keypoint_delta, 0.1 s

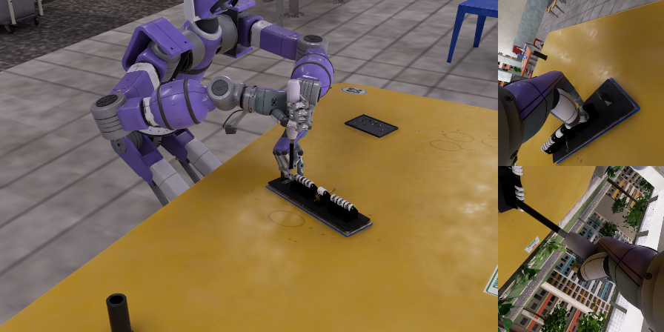R 111 609 1316, 53 6 -85, 84 6 53, 0, tips 35 64 102, 20 38 67, 5 37 67, -10 36 59. L 97 846 1502, 28 94 -21, 79 -10 60, 7, tips 15 -31 124, 15 -61 126, 7 -45 63, -10 -43 55. Base. Camera 905, -2 48 88, 100 3 0

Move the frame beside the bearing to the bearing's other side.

R500499500500501501500501501t499501499i500509490m500510493r500507493 L500500500503500503496501497t500503500i500497500r500500500 B500500500
